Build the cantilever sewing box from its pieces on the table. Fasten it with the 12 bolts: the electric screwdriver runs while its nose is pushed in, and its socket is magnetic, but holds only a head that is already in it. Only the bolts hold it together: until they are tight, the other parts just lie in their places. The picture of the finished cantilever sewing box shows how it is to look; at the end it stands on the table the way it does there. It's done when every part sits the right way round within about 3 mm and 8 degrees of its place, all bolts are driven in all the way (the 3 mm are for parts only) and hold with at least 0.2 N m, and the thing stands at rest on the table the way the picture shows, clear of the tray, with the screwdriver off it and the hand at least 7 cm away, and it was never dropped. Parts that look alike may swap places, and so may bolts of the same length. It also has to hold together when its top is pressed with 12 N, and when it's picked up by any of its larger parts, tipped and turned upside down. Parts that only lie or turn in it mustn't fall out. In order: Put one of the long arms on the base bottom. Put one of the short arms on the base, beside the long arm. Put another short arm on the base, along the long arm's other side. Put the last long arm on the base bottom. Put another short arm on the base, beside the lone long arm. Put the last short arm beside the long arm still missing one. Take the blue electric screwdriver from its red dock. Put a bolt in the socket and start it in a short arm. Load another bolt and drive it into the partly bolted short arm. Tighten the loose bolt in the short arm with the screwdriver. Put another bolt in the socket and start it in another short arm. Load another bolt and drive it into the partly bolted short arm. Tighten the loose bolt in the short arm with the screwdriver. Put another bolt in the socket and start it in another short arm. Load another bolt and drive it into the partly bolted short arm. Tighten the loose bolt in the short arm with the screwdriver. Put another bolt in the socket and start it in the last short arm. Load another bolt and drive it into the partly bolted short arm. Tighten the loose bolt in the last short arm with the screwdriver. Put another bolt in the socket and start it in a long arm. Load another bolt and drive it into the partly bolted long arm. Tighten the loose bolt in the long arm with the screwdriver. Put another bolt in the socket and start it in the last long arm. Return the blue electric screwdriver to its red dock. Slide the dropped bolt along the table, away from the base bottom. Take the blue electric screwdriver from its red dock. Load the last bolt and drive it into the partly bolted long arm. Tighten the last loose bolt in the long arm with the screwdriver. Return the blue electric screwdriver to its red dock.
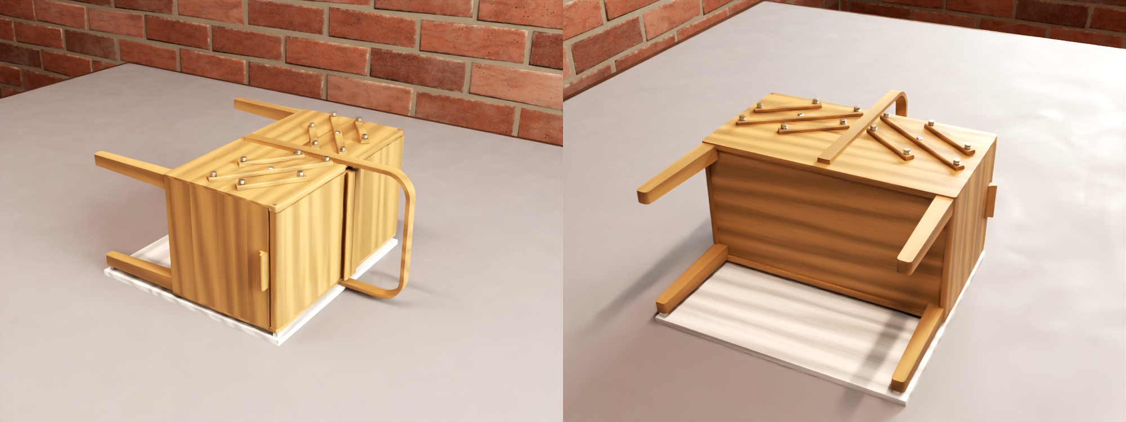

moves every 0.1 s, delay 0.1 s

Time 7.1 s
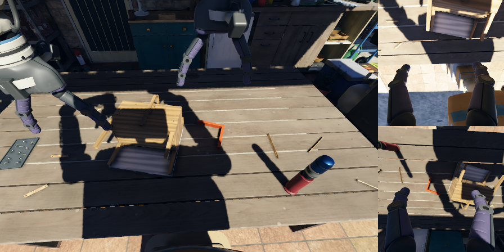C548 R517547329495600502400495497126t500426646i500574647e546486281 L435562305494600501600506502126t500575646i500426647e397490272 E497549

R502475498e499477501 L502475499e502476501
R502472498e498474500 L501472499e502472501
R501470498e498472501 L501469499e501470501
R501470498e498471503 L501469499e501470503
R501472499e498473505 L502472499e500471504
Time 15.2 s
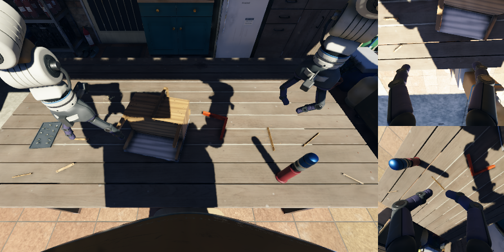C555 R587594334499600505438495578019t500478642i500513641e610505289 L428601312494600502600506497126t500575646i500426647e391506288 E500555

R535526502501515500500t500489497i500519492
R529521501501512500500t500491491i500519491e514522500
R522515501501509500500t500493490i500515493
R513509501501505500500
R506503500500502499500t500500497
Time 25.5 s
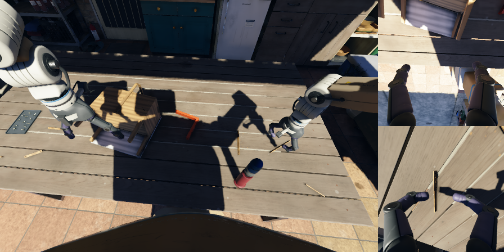C555 R602653336500600506455495589044t500469630i500530630e610547295 L428600312494600502600506497126t500575646i500426647e390506287 E500555

R506508500t500499500i500501500
R508512501
R507514501
R504513500
R502512499
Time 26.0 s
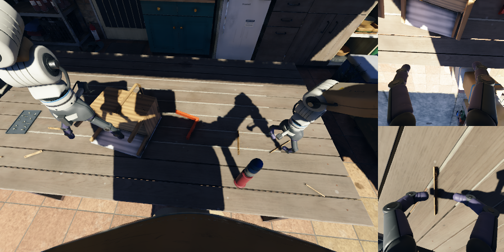C555 R605659337500600505455495589045t500469630i500531630e608551296 L428600312494600502600506497126t500575646i500426647e390506287 E500555

R500509499
R499507499
hold
hold
R500498499
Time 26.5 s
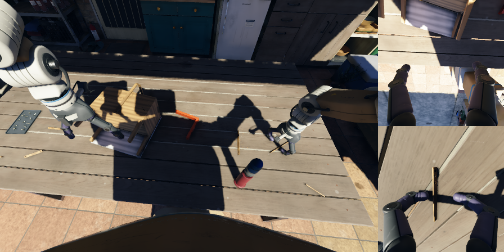C555 R605663337500600505455495589045t500469630i500531630e606555296 L428600312494600502600506497126t500575646i500426647e390506287 E500555

Rt500499501
Rt500501500i500496499
Rt500503499i500493498
Rt500505498i500491497
Rt500507498i500491498
Rt500500501i500503502
Rt500500501i500503503
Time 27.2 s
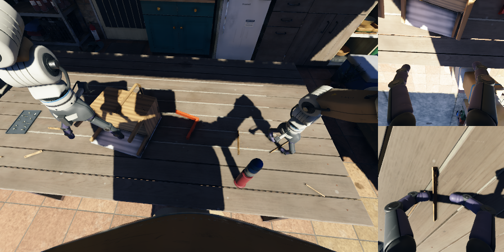C555 R605664337500600506455495589033t500473629i500522628e606555296 L428600312494600502600506497126t500575646i500426647e390506287 E500555

Rt500501500i500499501
Rt500504498i500493498
R499498499t500506498i500490497
Rt500503500i500495499
R499499499t500504500i500495499
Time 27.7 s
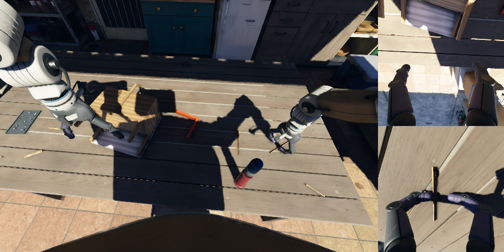C555 R605663337500600506455495589026t500477628i500519629e606555296 L428600312494600502600506497126t500575646i500426647e390506287 E500555

R499499500t500502500i500498500
R499499500t500504499i500496499
R499498500t500504499i500495499
Rt500504499i500495499
R499498499t500504500i500496500
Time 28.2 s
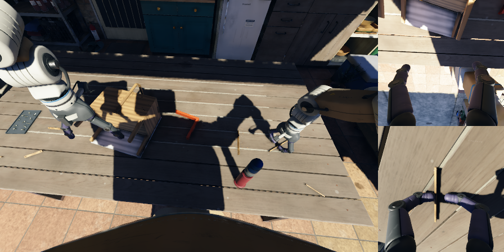C555 R605664337500600505455495589015t500482628i500513628e605556296 L428600312494600502600506497126t500575646i500426647e390506287 E500555

Rt500499502i500504503
R499499499t500500501i500501502
Rt500500502i500504503
R500499499
Rt500498501i500505501
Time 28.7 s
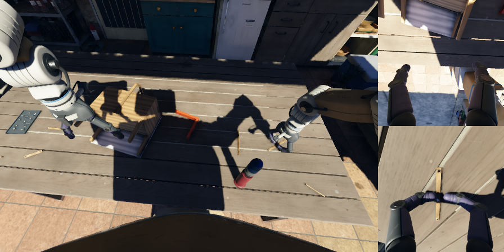C555 R605664338500600506455495589012t500484629i500513630e604556296 L428600312494600502600506497126t500575646i500426647e390506287 E500555

R500498498
R500498497
R500498497
hold
hold
